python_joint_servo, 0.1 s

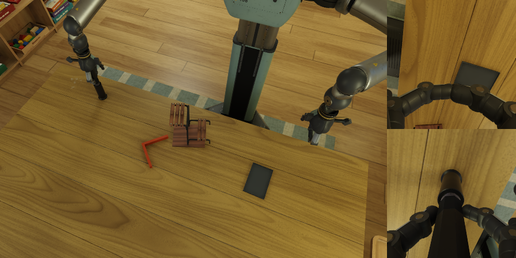R joints 74 74 -104 60 -62 10 -121, 423 -677 141, 1 1 -100, -94 -34 -1, 24, tips 0 -22 145, 23 77 145, 0 19 145, -23 77 145. L joints 90 64 -97 113 -83 -3 -31, 454 342 262, -1 0 -100, 98 19 -1, 0, tips 0 7 127, 23 -88 141, 0 -4 130, -23 -80 144. Torso joints 860. Base. Camera 1106 123 1143, -50 -20 -85, -37 93 0
right.servo_j([1.295, 1.299, -1.808, 1.048, -1.084, 0.183, -2.112])
right.gripper.move(0.024)
right.move_thumb(0.000, -0.022, 0.145)
right.move_index(0.023, 0.077, 0.145)
right.move_middle(0.000, 0.019, 0.145)
right.move_ring(-0.023, 0.077, 0.145)
left.servo_j([1.566, 1.122, -1.701, 1.971, -1.446, -0.051, -0.537])
left.gripper.move(0.000)
left.move_thumb(0.000, 0.007, 0.127)
left.move_index(0.023, -0.088, 0.141)
left.move_middle(0.000, -0.004, 0.130)
left.move_ring(-0.023, -0.080, 0.144)
torso.move(0.860)
base.move(0.000, 0.000, 0.000)

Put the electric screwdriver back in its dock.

right.servo_j([1.297, 1.296, -1.810, 1.045, -1.089, 0.182, -2.113])
right.gripper.move(0.025)
right.move_thumb(0.000, -0.023, 0.144)
right.move_index(0.023, 0.078, 0.145)
right.move_middle(0.000, 0.020, 0.144)
left.servo_j([1.566, 1.122, -1.701, 1.972, -1.446, -0.052, -0.537])
left.move_thumb(0.000, 0.005, 0.127)
left.move_index(0.023, -0.091, 0.138)
left.move_middle(0.000, -0.001, 0.127)
left.move_ring(-0.023, -0.081, 0.144)
